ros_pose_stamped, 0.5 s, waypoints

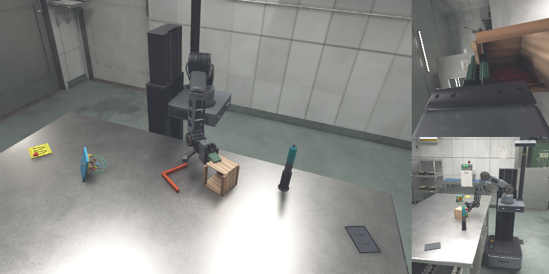R 308 -479 110, 77 -64 -1, -1 0 -100, 4. Base. Camera 579 -1441 872, -27 80 -54, 94 35 5
pose: {position: {x: 0.3080, y: -0.4788, z: 0.1098}, orientation: {x: -0.300, y: 0.643, z: -0.638, w: 0.298}}
gripper: {position: 0.0041}
base: {forward: 0.0000, left: 0.0000, turn_left: 0.000}

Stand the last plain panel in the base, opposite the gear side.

pose: {position: {x: 0.3133, y: -0.4840, z: 0.1995}, orientation: {x: -0.542, y: 0.579, z: -0.578, w: 0.193}}
gripper: {position: 0.0008}
base: {forward: -0.0002, left: 0.0000, turn_left: 0.000}
